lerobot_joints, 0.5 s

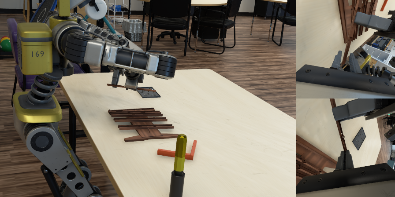R joints 80 17 -105 112 -143 46 -33, 388 111 865, 34 60 -72, 37 61 69, 3. L joints 70 66 -91 110 -57 69 0, 311 175 866, -36 -61 -71, -35 -61 71, 24. Torso joints 385. Base. Camera -263 -1587 1481, 37 86 -34, 93 -37 7
{"right_j1.pos": 80.2, "right_j2.pos": 17.4, "right_j3.pos": -104.9, "right_j4.pos": 112.3, "right_j5.pos": -142.5, "right_j6.pos": 45.9, "right_j7.pos": -32.8, "right_grip.pos": 3, "left_j1.pos": 70.1, "left_j2.pos": 66.4, "left_j3.pos": -90.6, "left_j4.pos": 110.4, "left_j5.pos": -57.2, "left_j6.pos": 68.8, "left_j7.pos": 0.4, "left_grip.pos": 22, "t1.pos": 384.8, "forward.pos": 0.0, "left.pos": 0.0, "turn_left.pos": 0.0}

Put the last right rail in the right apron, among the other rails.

{"right_j1.pos": 80.2, "right_j2.pos": 17.6, "right_j3.pos": -104.9, "right_j4.pos": 112.4, "right_j5.pos": -142.5, "right_j6.pos": 45.9, "right_j7.pos": -32.9, "right_grip.pos": 0, "left_j1.pos": 72.0, "left_j2.pos": 67.8, "left_j3.pos": -89.0, "left_j4.pos": 108.5, "left_j5.pos": -55.1, "left_j6.pos": 73.1, "left_j7.pos": -0.7, "left_grip.pos": 22, "t1.pos": 384.8, "forward.pos": -0.1, "left.pos": 0.0, "turn_left.pos": 0.0}
